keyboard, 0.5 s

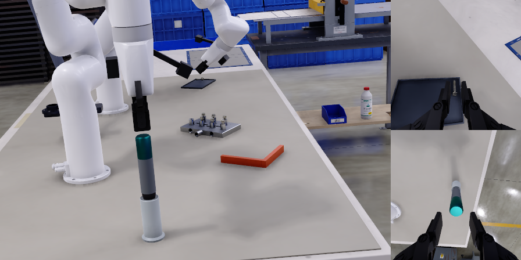R -131 323 1149, 0 100 0, 12 0 -99, 50. L -8 524 2553, -62 67 42, 47 -12 87, 20. Camera 588, -2 30 95, 100 7 0

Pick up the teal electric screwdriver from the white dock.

L> f25 w1 q1
